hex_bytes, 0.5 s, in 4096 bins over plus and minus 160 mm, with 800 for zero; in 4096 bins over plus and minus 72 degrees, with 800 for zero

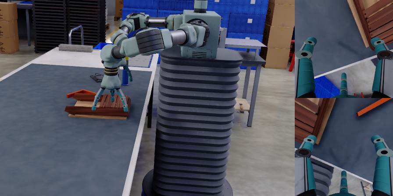R -140 547 1847, 0 100 0, 1 0 100, 142, tips 0 -82 147, 71 41 146, -71 41 147. L -141 550 1451, 1 100 0, 1 0 100, 142, tips 0 81 146, 71 -41 147, -71 -41 146. Base. Camera 652, 2 33 94, 100 -5 0

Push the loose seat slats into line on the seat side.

8097B186680080080000080080080080080080080080080080B7B184C800800800000800800800800800800800800800800800800
